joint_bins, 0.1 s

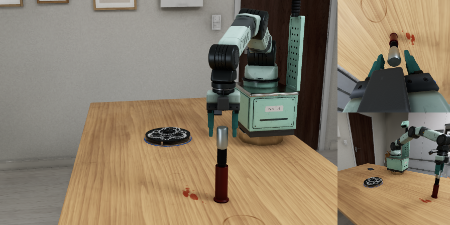R joints -65 62 -10 49 9 70 -18, 319 543 223, 0 0 -100, 97 -26 0, 58. Camera 613 1656 594, -11 -96 -26, -99 12 -2

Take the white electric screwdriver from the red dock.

128 130 128 129 128 125 128 157
